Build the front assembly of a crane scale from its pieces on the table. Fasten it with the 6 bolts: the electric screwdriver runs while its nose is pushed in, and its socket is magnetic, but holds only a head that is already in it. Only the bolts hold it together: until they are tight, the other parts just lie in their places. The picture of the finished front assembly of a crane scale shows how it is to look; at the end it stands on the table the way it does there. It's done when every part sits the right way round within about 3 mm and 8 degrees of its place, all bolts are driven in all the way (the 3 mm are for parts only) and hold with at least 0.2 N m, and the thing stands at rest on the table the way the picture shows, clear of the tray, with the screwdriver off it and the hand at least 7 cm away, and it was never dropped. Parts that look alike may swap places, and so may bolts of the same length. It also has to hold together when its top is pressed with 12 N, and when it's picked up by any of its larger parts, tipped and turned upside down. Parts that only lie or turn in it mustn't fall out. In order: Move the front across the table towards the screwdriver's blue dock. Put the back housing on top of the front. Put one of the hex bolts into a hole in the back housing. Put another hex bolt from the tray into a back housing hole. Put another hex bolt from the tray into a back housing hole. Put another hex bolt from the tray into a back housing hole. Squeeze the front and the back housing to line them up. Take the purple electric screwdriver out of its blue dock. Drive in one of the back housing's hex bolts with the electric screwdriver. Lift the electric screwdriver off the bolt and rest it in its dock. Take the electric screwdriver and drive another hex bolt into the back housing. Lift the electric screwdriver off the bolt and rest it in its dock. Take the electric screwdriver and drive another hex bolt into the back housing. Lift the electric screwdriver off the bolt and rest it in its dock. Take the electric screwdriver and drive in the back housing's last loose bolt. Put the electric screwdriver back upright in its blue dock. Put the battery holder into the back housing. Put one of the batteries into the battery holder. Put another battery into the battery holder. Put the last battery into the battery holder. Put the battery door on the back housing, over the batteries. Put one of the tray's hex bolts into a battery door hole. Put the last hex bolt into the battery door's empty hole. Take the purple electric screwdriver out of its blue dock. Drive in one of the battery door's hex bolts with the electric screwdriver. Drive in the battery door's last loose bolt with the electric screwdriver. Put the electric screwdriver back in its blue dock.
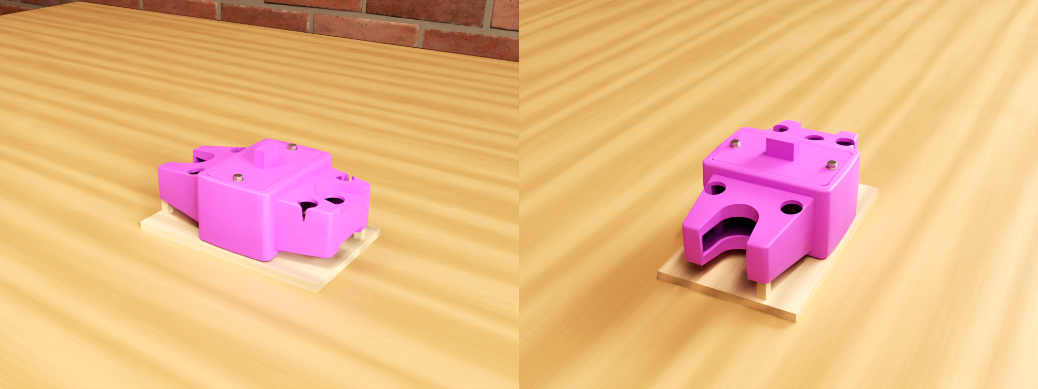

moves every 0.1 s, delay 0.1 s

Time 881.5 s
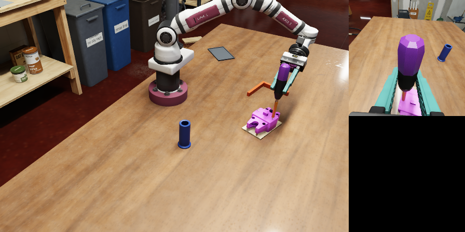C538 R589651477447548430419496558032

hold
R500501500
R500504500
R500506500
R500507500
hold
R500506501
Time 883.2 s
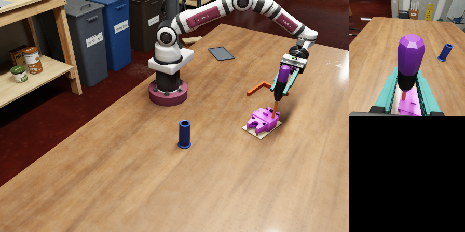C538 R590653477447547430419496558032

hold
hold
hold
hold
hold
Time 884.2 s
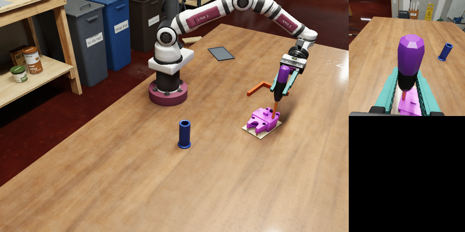C538 R590653477447547429419496558032

R500508499
hold
R499507500
hold
hold
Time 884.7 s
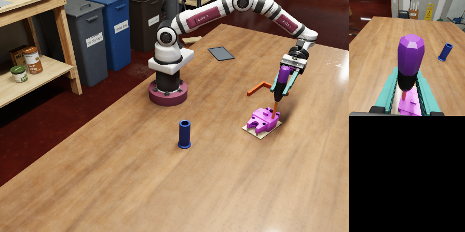C538 R590653477447547430419496558032

R499508500
hold
hold
hold
hold
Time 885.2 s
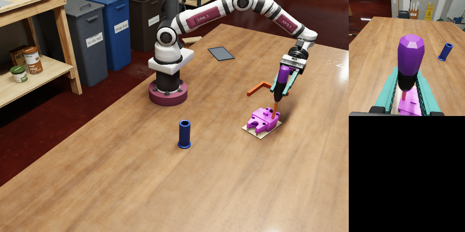C538 R590654477447547429419496558032

hold
hold
hold
hold
hold
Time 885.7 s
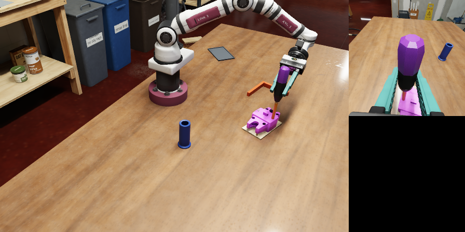C538 R590654477447547429419496558032

R499508499
hold
R499507500
hold
hold
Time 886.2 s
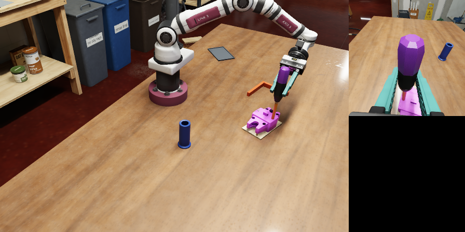C538 R590654477447547430419496558032

R499508500
R499508500
hold
hold
hold
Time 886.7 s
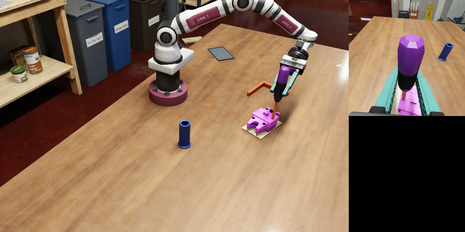C538 R590654477447547429419496558032

hold
R499507500
hold
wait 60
R499503500
R500499500
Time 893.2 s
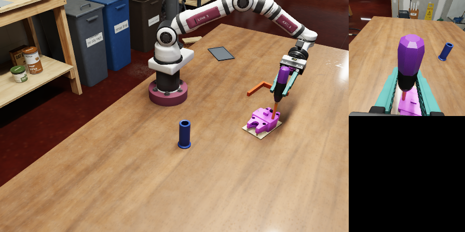C538 R590654477447547429419496558032

R500496500
R500496500501500499500
R498498498502500498500
R497499496504500497500
R495500494506500496500
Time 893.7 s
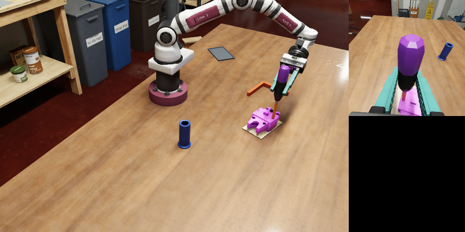C538 R589653477448550430419497558032

R494501492508500494500
R492502488511500492500
R490503486513500491500
R489504486514500491500
R490505487513500491500
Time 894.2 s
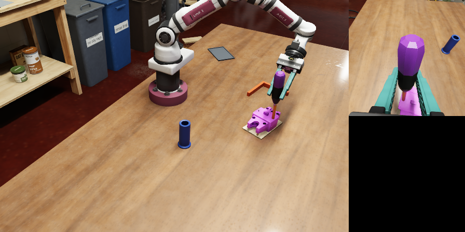C538 R586654472456568441418497558032

R491505488511500492500
R492505490509500493500
R494504493507500495500
R496502495505500497500
R498499498503500498500
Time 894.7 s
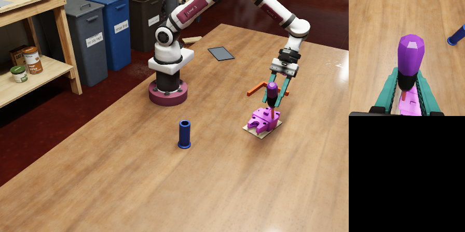C538 R581657466467584457418497557032

R499496499
R500493500
R500492500
R500492500
R500493500
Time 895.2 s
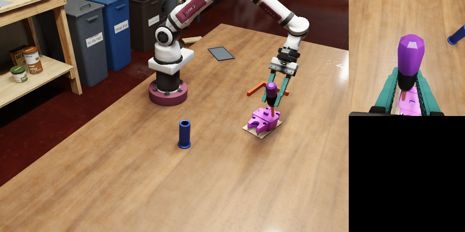C538 R581655465469586459418497557032

R500495500
hold
hold
hold
hold
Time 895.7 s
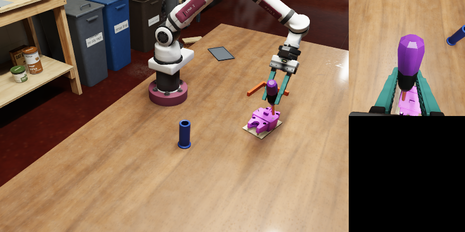C538 R581654465469586459418497557032

hold
hold
hold
hold
hold
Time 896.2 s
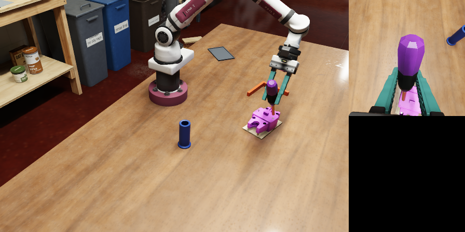C538 R581654465469586459418497557032

hold
hold
hold
hold
hold
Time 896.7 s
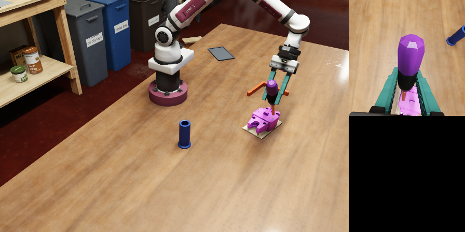C538 R581654465469586459418497557032

hold
hold
hold
hold
hold
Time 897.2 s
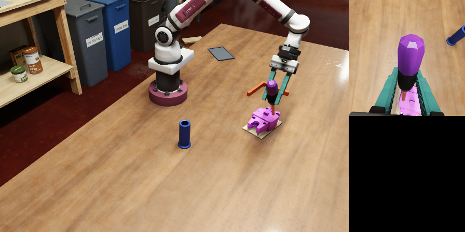C538 R581654465469586459418497557032

hold
hold
hold
hold
hold
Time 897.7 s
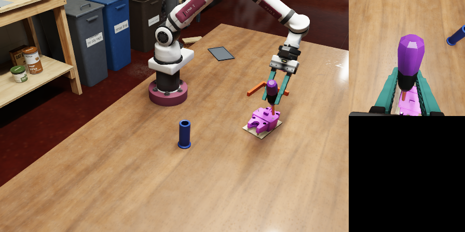C538 R581654465469586459418497557032

hold
hold
hold
hold
hold
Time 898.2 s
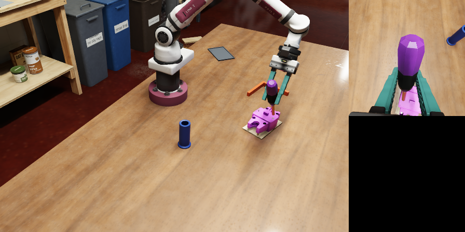C538 R581654465469586459418497557032

hold
hold
hold
hold
hold
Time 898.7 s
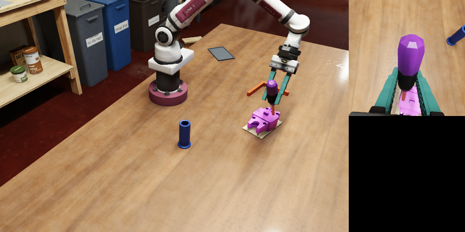C538 R581654465469586459418497557032

hold
hold
hold
hold
hold
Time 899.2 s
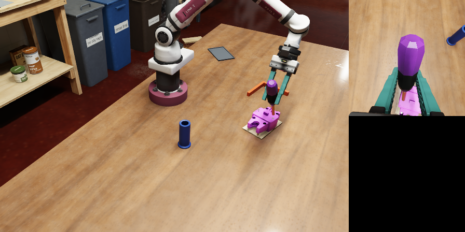C538 R581654465469586459418497557032

hold
hold
hold
hold
hold
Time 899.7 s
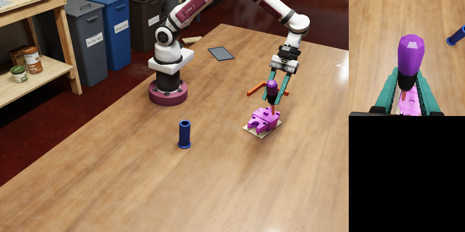C538 R581654465469586459418497557032

hold
hold
hold
hold
hold
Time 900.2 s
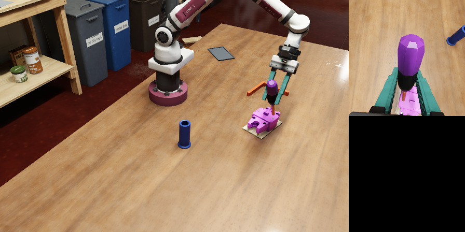C538 R581654465469586459418497557032

hold
hold
hold
hold
hold
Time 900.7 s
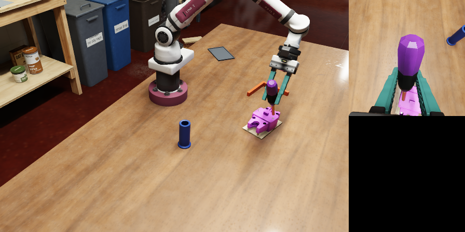C538 R581654465469586459418497557032

hold
hold
hold
hold
hold
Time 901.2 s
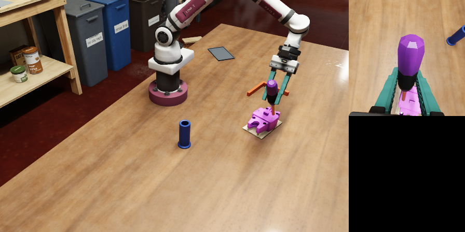C538 R581654465469586459418497557032

hold
hold
hold
hold
hold
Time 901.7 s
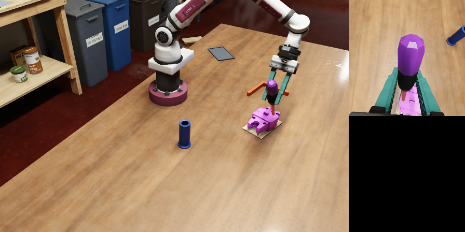C538 R581654465469586459418497557032

hold
hold
hold
hold
hold
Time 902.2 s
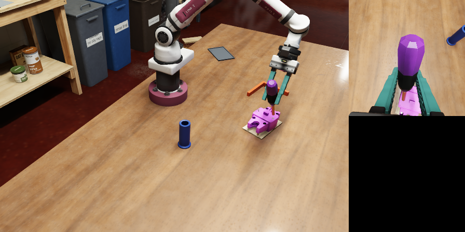C538 R581654465469586459418497557032

hold
hold
hold
hold
hold
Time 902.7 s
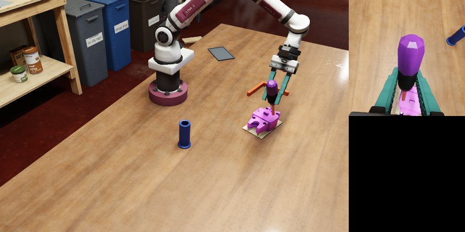C538 R581654465469586459418497557032

hold
hold
hold
hold
hold
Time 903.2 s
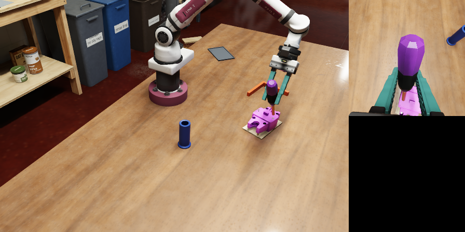C538 R581654465469586459418497557032

hold
hold
hold
hold
hold
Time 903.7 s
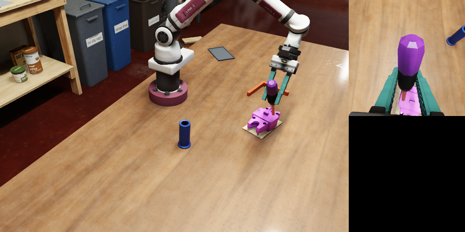C538 R581654465469586459418497557032

hold
hold
hold
hold
hold
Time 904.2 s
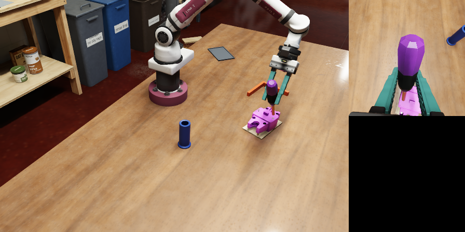C538 R581654465469586459418497557032

hold
hold
hold
hold
hold
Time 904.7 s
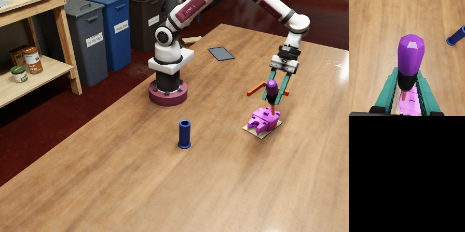C538 R581654465469586459418497557032

hold
R500495502499500501500
R500488504498500502500
R500485510495500503500
R499486517491501506500
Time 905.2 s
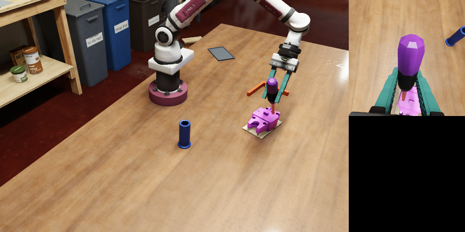C538 R581652466468585458418497557032

R499488523488501509500
R498489527487501510500
R498492529486501511500
R498494530485501512500
R498496529486501511500
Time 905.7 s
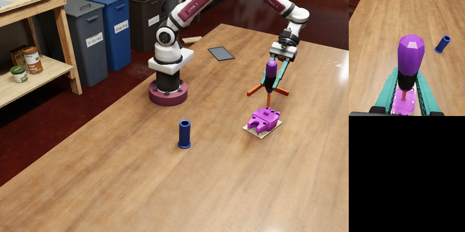C538 R580646478456568442419497558032

R499499526488501509500
R499504518492502507500
R500509510495501504500
R500509504498500502500
R500504502500500501500
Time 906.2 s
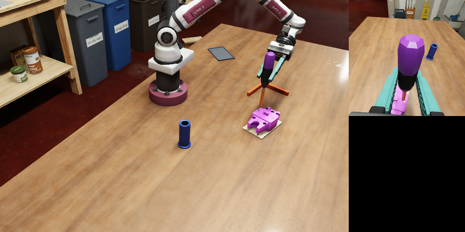C538 R580647489446549431420497560032

hold
hold
hold
hold
hold
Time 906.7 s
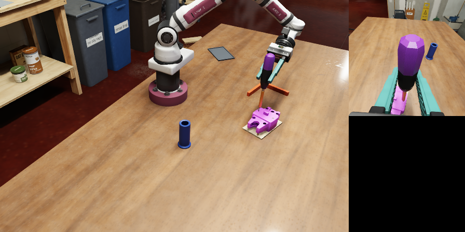C538 R580648490446548431420496560032

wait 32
R500500500
R499502500
R499504500
R500504500
R500503500
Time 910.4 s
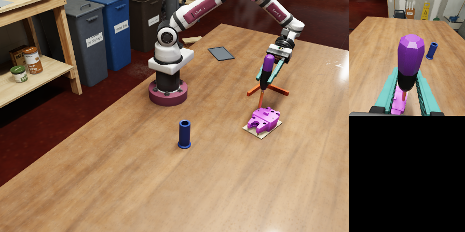C538 R579649490446548431420496560032

R500502500
hold
hold
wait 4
R500501500
R500502500
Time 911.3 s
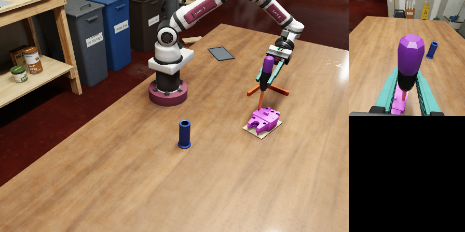C538 R579650490446548431420496560032

hold
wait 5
R500500500
R500502500
R500505500
R500507500
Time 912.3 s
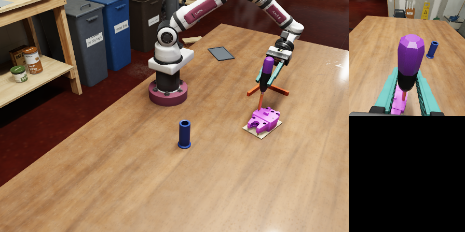C538 R579652489446548431420496560032

R500507500
hold
hold
R500505500
hold
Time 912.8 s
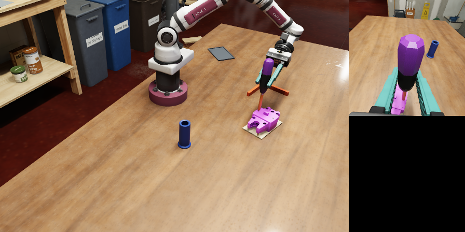C538 R579653490446548431420496560032

hold
R499506499
hold
hold
hold
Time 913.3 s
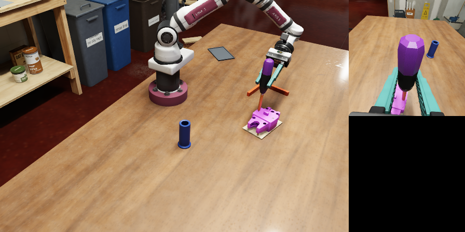C538 R579653490446548431420496560032

R499506500
hold
hold
hold
R500506499
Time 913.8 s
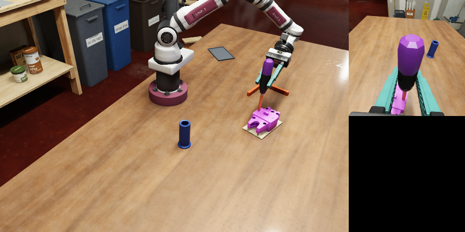C538 R579653490446547431420496560032

hold
hold
R499506500
hold
hold
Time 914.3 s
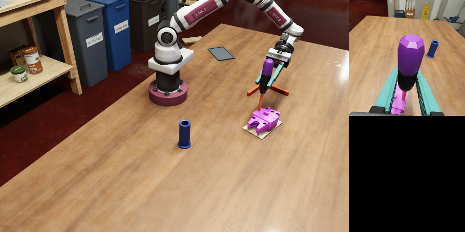C538 R579653490446547431420496560032

R499507499
hold
hold
hold
hold
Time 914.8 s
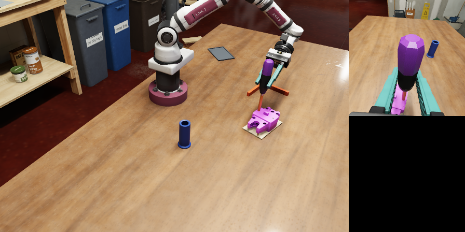C538 R579653490446547431420496560032

hold
hold
hold
hold
hold
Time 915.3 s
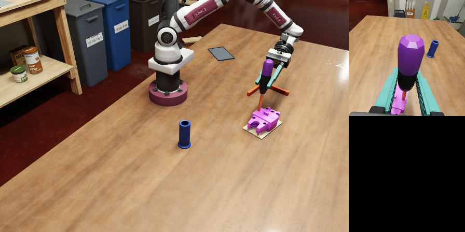C538 R579654490446547431420496560032

R500507500
hold
hold
R499506499
hold
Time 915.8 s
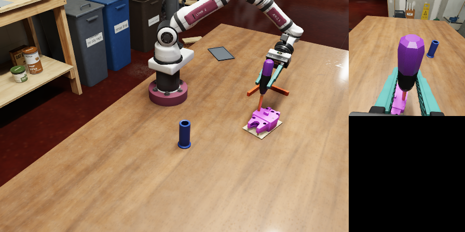C538 R580654490446547431420496560032

hold
R499506500
hold
R499507499
hold
